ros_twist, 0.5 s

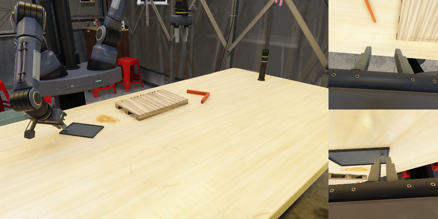R 459 -233 37, -44 50 -74, -75 -66 0, 10. L 399 450 302, 0 0 -100, 1 -100 0, 48. Base. Camera 1380 -455 477, -72 57 -40, 63 78 0

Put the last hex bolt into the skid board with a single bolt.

right_twist: {linear: {x: -0.018, y: 0.030, z: -0.026}, angular: {x: 0.01, y: -0.01, z: 0.04}}
right_gripper: {position: 0.010}
left_twist: {linear: {x: 0.000, y: 0.000, z: 0.000}, angular: {x: 0.00, y: 0.00, z: 0.00}}
left_gripper: {position: 0.048}
cmd_vel: {linear: {x: 0.000, y: 0.000}, angular: {z: 0.000}}
